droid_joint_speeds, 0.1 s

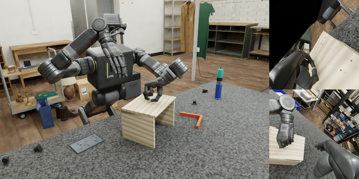R joints 113 45 -57 110 -101 110 -122, 473 -195 339, 0 0 -100, 100 0 0, 96, tips 15 -12 123, 21 106 124, 4 106 125, -13 107 122, -28 104 102. L joints 87 -6 -35 44 88 -113 -113, 544 -67 171, 9 -42 -90, 93 36 -8, 0, tips 18 -38 106, 19 -56 108, 6 -45 63, -11 -43 56, -22 -42 51. Torso joints 180. Base. Camera 1287 -656 600, -77 52 -35, 57 82 -4

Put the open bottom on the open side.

[0.00, 0.00, 0.00, 0.00, 0.00, 0.00, 0.00, 0.00, 0.000, 0.000, 0.000, 0.000, 0.000, 0.000, 0.000, 0.000, 0.000, 0.000, 0.000, 0.000, 0.000, 0.000, 0.000, 0.00, -0.02, 0.01, 0.02, 0.00, 0.00, 0.04, 1.00, 0.000, 0.000, 0.000, 0.003, 0.006, -0.010, 0.000, 0.000, 0.000, 0.000, 0.000, 0.000, 0.000, 0.000, 0.000, 0.000, 0.000, 0.000, 0.00]
